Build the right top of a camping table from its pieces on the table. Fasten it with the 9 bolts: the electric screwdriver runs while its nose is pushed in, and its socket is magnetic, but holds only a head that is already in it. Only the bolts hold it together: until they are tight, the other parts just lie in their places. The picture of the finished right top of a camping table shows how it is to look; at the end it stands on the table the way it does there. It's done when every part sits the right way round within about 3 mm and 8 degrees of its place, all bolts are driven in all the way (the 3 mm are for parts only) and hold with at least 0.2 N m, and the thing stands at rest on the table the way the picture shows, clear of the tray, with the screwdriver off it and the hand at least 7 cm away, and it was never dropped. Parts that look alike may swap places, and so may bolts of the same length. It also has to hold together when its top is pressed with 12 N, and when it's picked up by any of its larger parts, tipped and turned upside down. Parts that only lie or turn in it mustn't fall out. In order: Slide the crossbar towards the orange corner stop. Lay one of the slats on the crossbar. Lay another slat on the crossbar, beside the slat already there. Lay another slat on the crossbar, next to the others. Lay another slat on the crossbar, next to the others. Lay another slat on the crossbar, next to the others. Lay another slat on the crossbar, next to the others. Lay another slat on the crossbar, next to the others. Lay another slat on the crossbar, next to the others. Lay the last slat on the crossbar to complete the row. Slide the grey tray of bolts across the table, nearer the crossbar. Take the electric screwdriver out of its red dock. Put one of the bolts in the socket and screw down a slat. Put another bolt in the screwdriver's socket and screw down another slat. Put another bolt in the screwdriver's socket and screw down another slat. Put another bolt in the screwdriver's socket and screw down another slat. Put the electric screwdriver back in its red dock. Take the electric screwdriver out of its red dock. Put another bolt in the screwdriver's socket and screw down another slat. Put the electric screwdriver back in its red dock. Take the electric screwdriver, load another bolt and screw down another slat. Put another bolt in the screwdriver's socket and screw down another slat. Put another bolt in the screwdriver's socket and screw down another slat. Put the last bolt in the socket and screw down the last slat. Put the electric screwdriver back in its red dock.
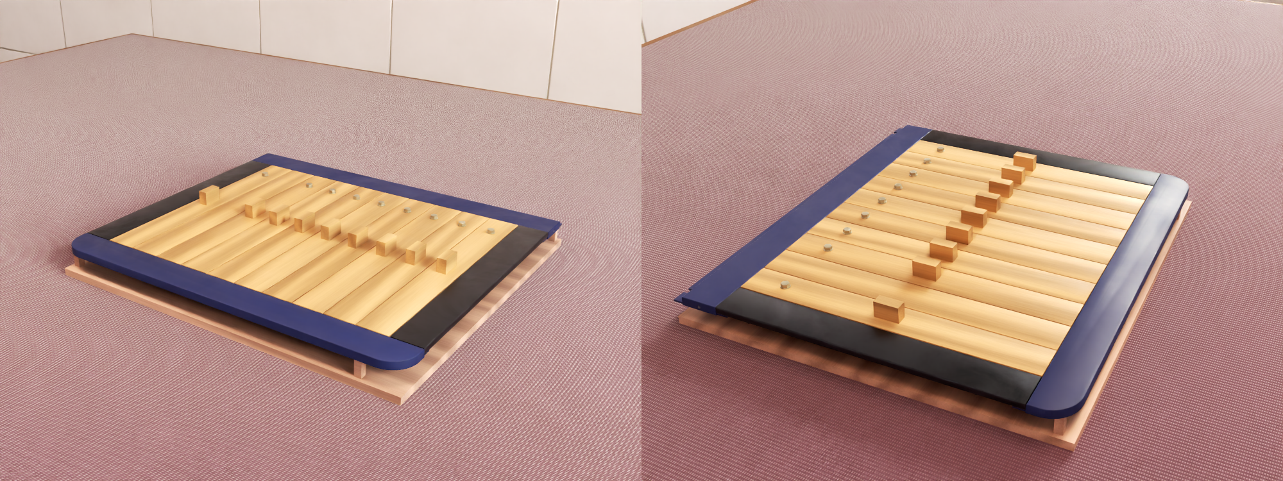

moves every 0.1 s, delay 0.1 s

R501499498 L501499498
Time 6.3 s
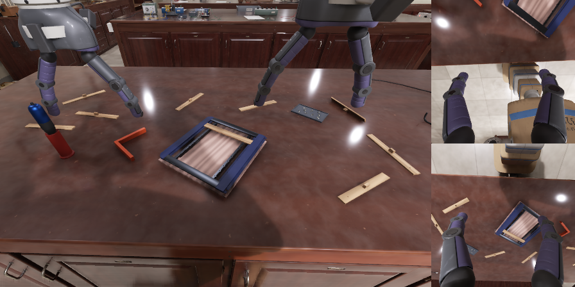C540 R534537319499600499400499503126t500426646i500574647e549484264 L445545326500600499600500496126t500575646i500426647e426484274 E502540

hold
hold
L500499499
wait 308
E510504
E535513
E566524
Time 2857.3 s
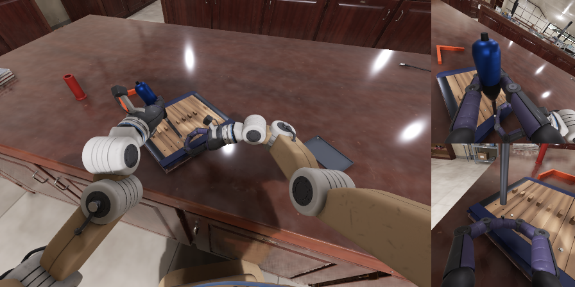C550 R474626354409540513514499599000t500494629i500505630e551592293 L463585356514524596590456498012t500491650i500462657e424607257 E492550

R501505498 L501509499t506451458i494564482
R501504499 L501507499t506451458i494564482
R501504499 L500504498t506451458i494564482
L500502498t506451458i494564482
R500501498 L500500499t506451458i494564482
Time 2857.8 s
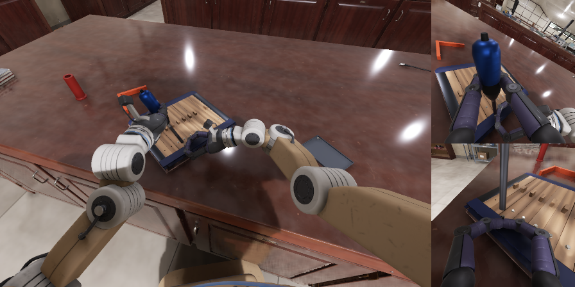C550 R475630354409540513514499599000t500494629i500505630e551591294 L463591356513525596590456499012t500491650i500462657e423608254 E492550

Lt506451458i494563482
Lt506451458i494563482
Rt500502499i500497498 Lt506452458i494560484
Rt500502499 Lt505453460i495558486
Lt505454461i495560484
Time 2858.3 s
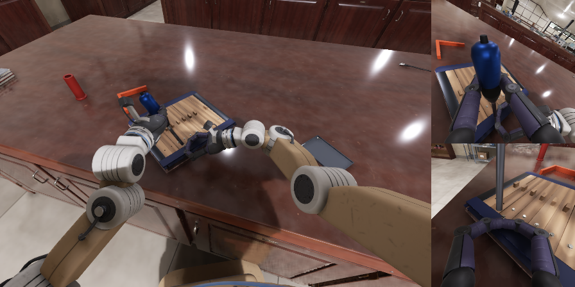C550 R474631354409540513514499599000t500494629i500504629e551591294 L463592356513525596590456499009t500489649i500464657e423608254 E492550

Ri500497499 Lt505453459i495560485
Lt505454460i495561485
Lt505453458i495561485
Lt505454460i495561485
Lt505453459i495561485
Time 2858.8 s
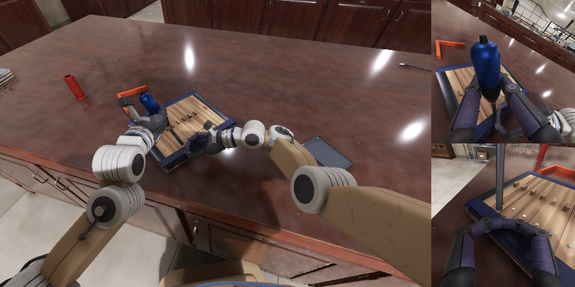C550 R474631354409540513514499599000t500494629i500504630e551591294 L463592356513525596590456499010t500488649i500462657e423608254 E492550

Lt505453459i495561485
Lt505453459i495561485
Lt505453459i495561485
Lt505453458i495561485
Lt505453459i495561485
Lt505453459i495561485
Lt505454460i495561485
Lt505453459i495561485
Lt505453459i495561485
Lt505453459i495561485
Lt505453459i495561485
Lt505453459i495561485
Lt505453459i495561485
Lt505453459i495561485
Lt505453459i495561486
Lt505453459i495561486
Lt505453459i495561485
Lt505453458i495562486
Lt505453459i495562486
Lt505453458i495562485
Lt505454460i495562485
Lt505453458i495563485
Lt505454460i495563484
Lt505453458i495563484
Lt505453459i495563484
Lt505453459i495564483
Lt505454460i495564483
Lt505453458i495564483
Lt505453459i495564482
Lt505453459i495564482
Lt505454460i495564482
Lt505452458i495563482
Lt505454460i495563482
Lt505453458i495563482
Lt505453460i495563482
Lt505453458i495563482
Lt505453459i495562483
Lt505452458i495562483
Lt505453459i495562483
Lt505453459i495562483
Lt505453459i495562483
Lt505453458i495562483
Lt505453459i495562483
Lt505453459i495562483
Lt505454460i495562483
Lt505452458i495562483
Lt505454460i495562483
Lt505453458i495561484
Lt505453460i495561484
Lt505453458i495561484
Lt505453459i495562484
Lt505452458i495562484
Lt505453459i495562484
Lt505453459i495563484
Lt505453459i495563483
Lt505453458i495563483
Lt505454460i495563483
Lt505453459i495563483
Lt505454460i495562483
Lt505452458i495562483
Lt505454460i495562483
Lt505453458i495562483
Lt505453460i495562483
Lt505453459i495562483
Lt505453459i495562483
Lt505452458i495562483
Lt505453460i495562484
Lt505452458i495562484
Lt505453460i495562484
Lt505452458i495563483
Lt505453460i495563483
Lt505452458i495563483
Lt505453460i495563483
Lt505452458i495562483
Lt505453460i495562483
Lt505452458i495562483
Lt505453460i495562483
Lt505452458i495562483
Lt505453460i495562483
Lt505452458i495562483
Lt505453460i495562483
L500497498t505452458i495562483
L499495499t505453460i495562483
L498493499t505452458i495562484
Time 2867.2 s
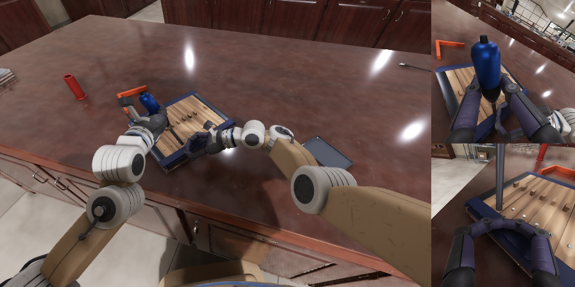C550 R474631354409540513514499599000t500494629i500504630e551591294 L463591356513525596590456499010t500489649i500463657e423608254 E492550

L496491500t505453460i495562484e494497505
L494489500t505452458i495562484
R501497499 L492488501500499501500t505453460i495563483
R501495499 L488488502t505452458i495563483
R501493499 L484488504500498502500t505453460i495563483
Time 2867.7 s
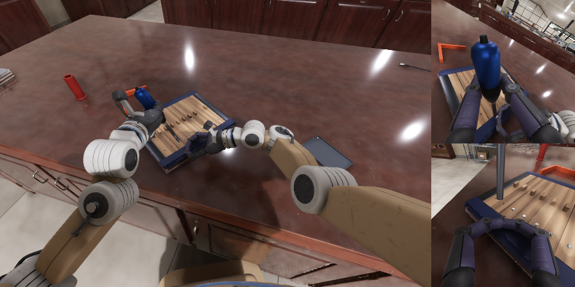C550 R475631354409540513514499599000t500494630i500504630e551591294 L460587357513525596590457500011t500489649i500462657e421607256 E492550

R501492498 L481489505500497503500t505452458i495563483
R503491498 L479490506500496504500t505453460i495562483
R505488498 L475491507500496504500t505452458i495562483e489494507
R506485499 L473493508499495504500t505453460i495562483
R507484499 L472494508499495504500t505452458i495562483
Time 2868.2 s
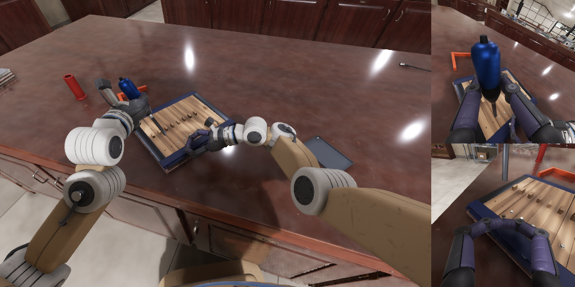C550 R476627354409540514515499599000t500494630i500504630e551592293 L450583360507526596592461504010t500489649i500463657e417605259 E492550

R509482500 L472494507500495504500t505453460i495562483
R511481500 L472494506500495504500t505452458i495562483e489496504
R512481500 L473494505500495504500t505453460i495562483
R511483500 L474494505499495504500t505452458i495562483
R510485500e510495507 L475494505499496504500t505453460i495562483
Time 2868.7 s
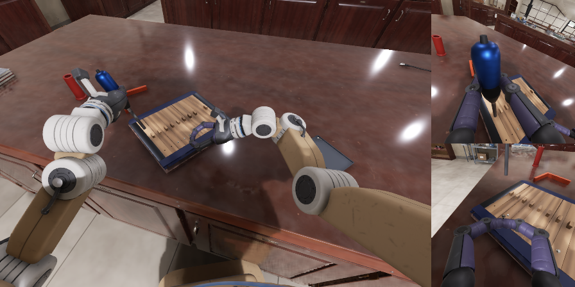C550 R481618354409540514515499599000t500494630i500504630e553592294 L433581365495526596594468513010t500489649i500463657e411602261 E492550

R508487499 L472494505499495504500t505452458i495562484
R506490499 L471495504499495504500t505453460i495562484e490495502
R504493499e507497505 L471494503500495504500t505452458i495562484
R503495499 L471494502500495504500t505453460i495563483
L471494502499496503500t505452458i495563483
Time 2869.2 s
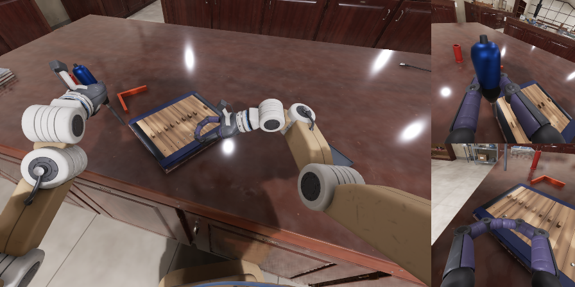C550 R484614355409540514515499599000t500494630i500504630e556591295 L420579367486527595594474521011t500489649i500461657e407600261 E492550

R501497498 L471493501499496503500t505453460i495563483
L471494501499495503500t505452458i495563483e491494501
L471494501499495504500t505453460i495562483
L471494500499495504500t505452458i495562483
L472494499499495503500t505453460i495562483
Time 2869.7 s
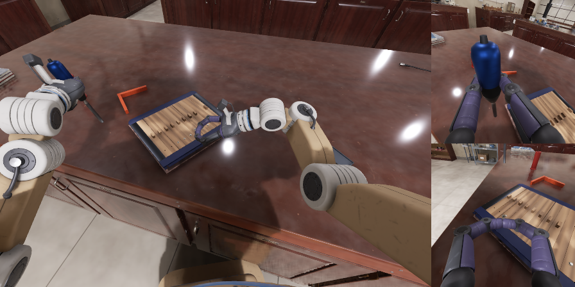C550 R485613355409540514514499599000t500494630i500504630e557591295 L404577369477527593594480529010t500489649i500463657e403599261 E492550

L474494499500495502500t505452458i495562483
L474494498500495502500t505453460i495562483e491496501
L473494497499495503500t505452458i495562483
L471494497499495503500t505453460i495562483
L473494497499496503500t505452458i495562483
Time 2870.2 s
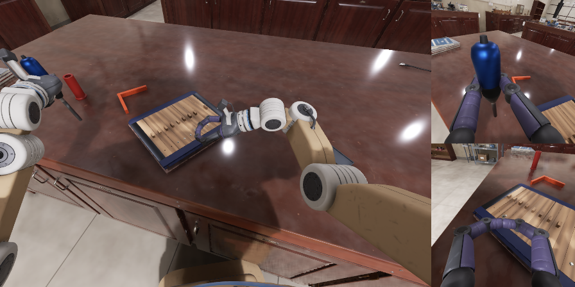C550 R485613355409540513514499599000t500494630i500504630e557591295 L389575369468527591591484537010t500489649i500463657e398597261 E492550

L471494496499495503500t505453460i495562483
L471494494499495503500t505452458i495562484e490494499
L472493494500495502500t505453460i495562484
L472493494500495502500t505452458i495562484
L473494494499495502500t505453460i495563483
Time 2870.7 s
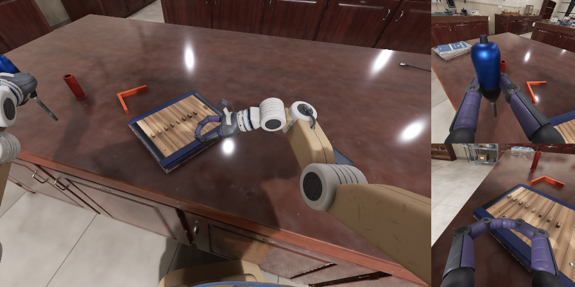C550 R485613355409540513514499599000t500494630i500504630e557591295 L372573367458526587588489546011t500489649i500462657e394594260 E492550

L474494494499496502500t505452458i495563483e492494500
L474494493499496502500t505453460i495563483
L473494492499495502500t505452458i495563483
L473494491500495502500t505453460i495562483
L474494490500495502500t505452458i495562483
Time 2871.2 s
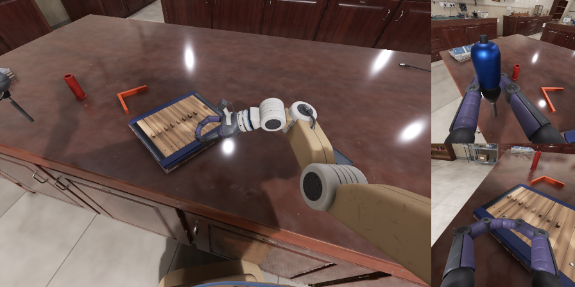C550 R485613355409540513514499599000t500494630i500504630e557591295 L359571364451526583585492552010t500489649i500463657e391593260 E492550

L473493489499495501500t505453460i495562483
L474493489499495501500t505452458i495562483e491494498
L474493489499496501500t505453460i495562483
L474494488500496502500t505452458i495562483
L475494488500495502500t505453460i495562483
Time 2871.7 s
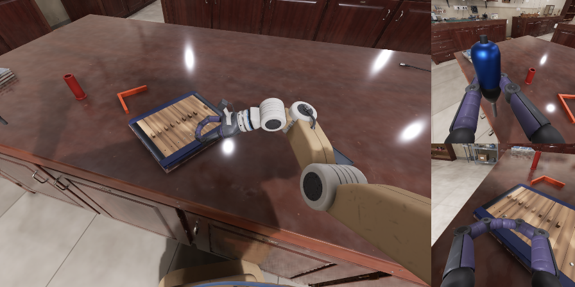C550 R485613355409540513514499599000t500494630i500504630e557591295 L344569360444526579581494559010t500489649i500463657e387591258 E492550

L475494486500495501500t505452458i495562483
L475493486500495501500t505453460i495562483e492494497
L477494486499496501500t505452458i495562483
L477493486499496501500t505453460i495562484
L477494486500496500500t505452458i495562484
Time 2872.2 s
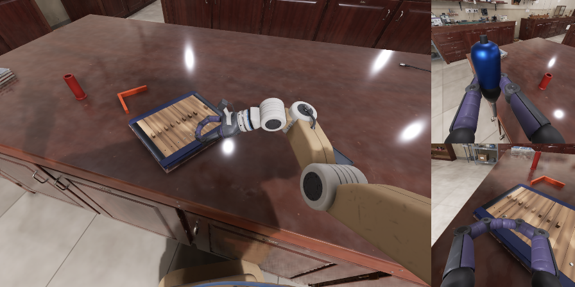C550 R485613355409540513514499599000t500494630i500504630e557591295 L329567353437525574575496566010t500489649i500463657e383589255 E492550

L476493485500495500500t505453460i495562484
L476493484500495501500t505452458i495563483e491494496
L477492483500495501500t505453460i495563483
L477493482500495500500t505452458i495563483
L477493482500496500500t505453460i495563483
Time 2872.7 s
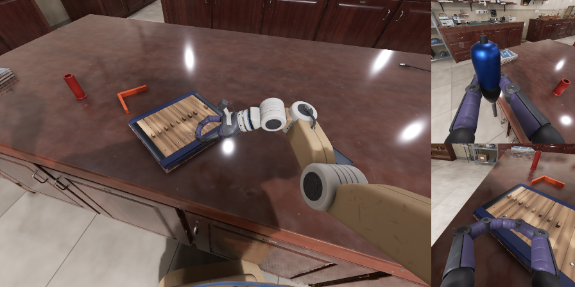C550 R485613355409540513514499599000t500494630i500504630e557591295 L317565346431524569570496571010t500489649i500462657e380587253 E492550

L478493481500496501500t505452458i495562483
L479493481500495500500t505453460i495562483e493494494
L479493481501495500500t505452458i495562483
L480494482501496500500t505453460i495562483
L483495484500497500500t505452458i495562483
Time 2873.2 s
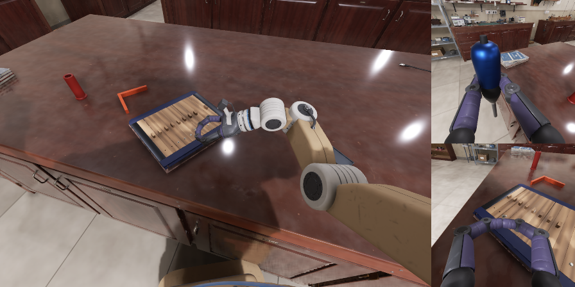C550 R485613355409540513514499599000t500494630i500504630e557591295 L303563336426523563564495577010t500489649i500463657e376585250 E492550

L487494486500497500500t505453460i495562483
L490494488t505452458i495562483
L493495490500498500500t505453460i495562483
L496496493t505452458i495562483
L498497495500499500500t505453460i495562483
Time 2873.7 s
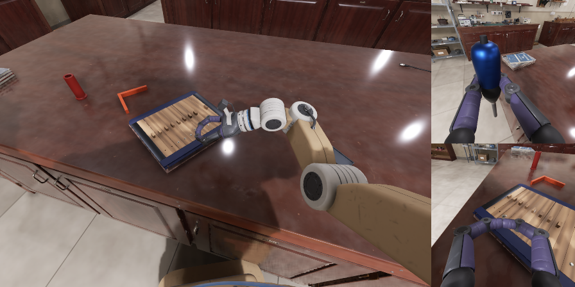C550 R485613355409540513514499599000t500494630i500504630e558591295 L297562330423524560561495579010t500489649i500463657e375584249 E492550

Lt505452458i495562483
Lt505453460i495562484
L501497499t505452458i495562484
Lt505453460i495562484
Lt505452458i495563483
Lt505453460i495563483
Lt505452458i495563483
Lt505453460i495563483
Lt505452458i495562483
Lt505453460i495562483
Lt505452458i495562483
Lt505453460i495562483
Lt505452458i495562483
Lt505453460i495562483
Lt505452458i495562483
Lt505453460i495562483
Lt505452458i495562483
Lt505453460i495562483
Lt505452458i495562484
Lt505453460i495562484
Lt505452458i495562484
Lt505453460i495563483
Lt505452458i495563483
Lt505453460i495563483
Lt505452458i495563483
Lt505453460i495562483
Lt505452458i495562483
Lt505453460i495562483
Lt505452458i495562483
Lt505453460i495562483
Lt505452458i495562483
Lt505453460i495562483
Lt505452458i495562483
Lt505453460i495562483
Lt505452458i495562483
Lt505453460i495562484
Lt505452458i495562484
Lt505453460i495562484
Lt505452458i495563483
Lt505453460i495563483
Lt505452458i495563483
Lt505453460i495563483
Lt505452458i495562483 B501502496
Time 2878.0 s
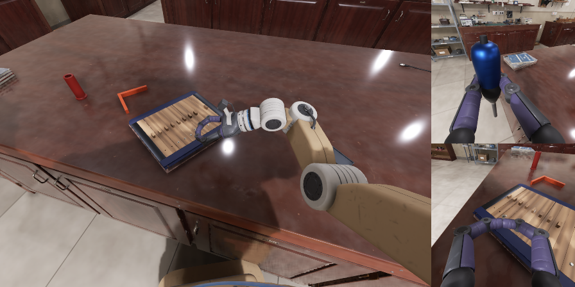C550 R485613355409540513514499599000t500494630i500504630e557591295 L296562330423524560560495580010t500489649i500463657e375583249 E492550

Lt505453460i495562483 B502507484
Lt505452458i495562483 B504515467
Lt505453460i495562483 B507523451
Lt505452458i495562483 B509528441
Lt505453460i495562483 B510529437
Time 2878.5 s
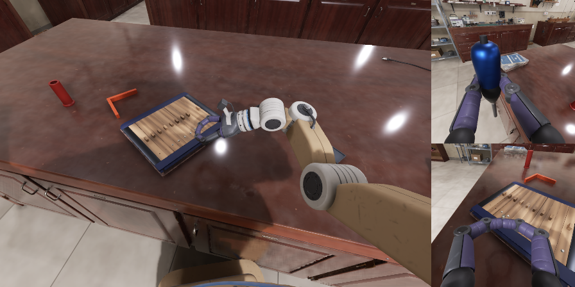C550 R484613355409540513514499599000t500494630i500504630e557591296 L296562330423523560560495580010t500489649i500463657e374583250 E492550

Lt505452458i495562483 B510529437
Lt505453460i495562483 B508525446
Lt505452458i495562483 B506518459
Lt505453460i495562483 B503509479
Lt505452458i495562484 B501506487
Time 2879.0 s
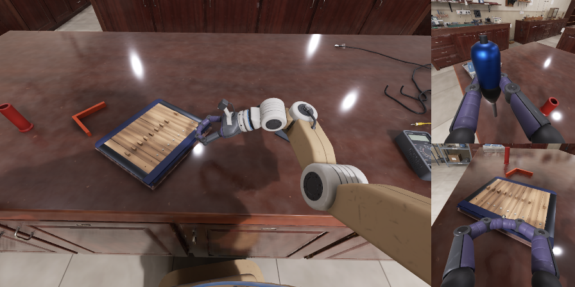C550 R485613355409540513514499599000t500494630i500504630e558591295 L297562330423524559560495580010t500489649i500463657e376583249 E492550

Lt505453460i495562484 B500510479
Lt505452458i495562484 B500518462
Lt505453460i495563483 B500526447
Lt505452458i495563483 B500531438
Lt505453460i495563483 B501531435
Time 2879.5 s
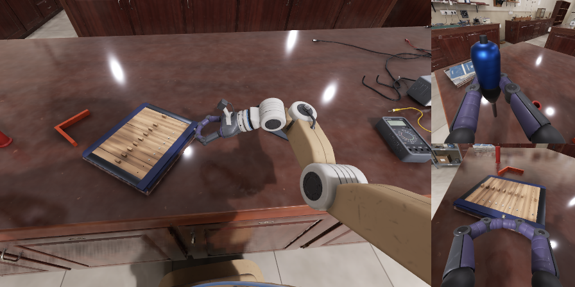C550 R484613355409540513514499599000t500494630i500504630e557591295 L296562330423524560560495580011t500489649i500462657e374583249 E492550

Lt505452458i495563483 B501528440
Lt505453460i495562483 B500524450
Lt505452458i495562483 B500517465
Lt505453460i495562483 B500508484
Lt505452458i495562483
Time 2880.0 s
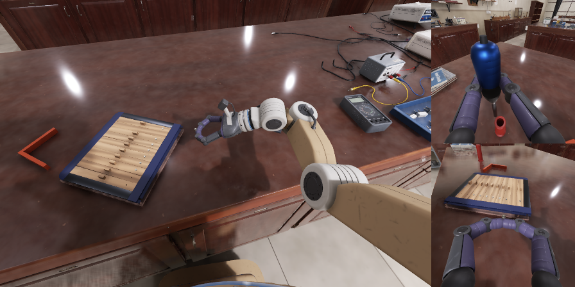C550 R485613355409540513514499599000t500494630i500504630e558591295 L296562330423524559560495580010t500489649i500463657e376583249 E492550

Lt505453460i495562483
Lt505452458i495562483
Lt505453460i495562483
Lt505452458i495562483
Lt505453460i495562483
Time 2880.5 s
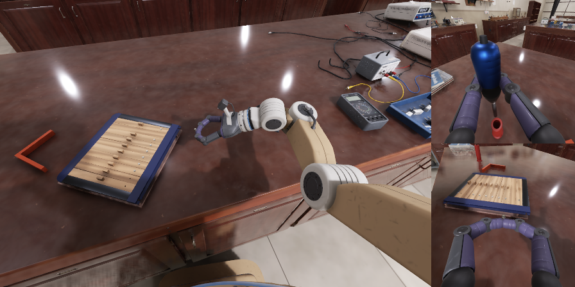C550 R485613355409540513514499599000t500494630i500504630e557591295 L296562330423524560560495580010t500489649i500463657e375583249 E492550

Lt505452458i495562483
Lt505453460i495562484
Lt505452458i495562484
Lt505453460i495562484
Lt505452458i495563483
Lt505453460i495563483
Lt505452458i495563483
Lt505453460i495563483
Lt505452458i495562483
Lt505453460i495562483
Lt505452458i495562483
Lt505453460i495562483 E501500
Lt505452458i495562483 E513500
Lt505453460i495562483 E539500
Lt505452458i495562483 E572500
Lt505453460i495562483 E600500
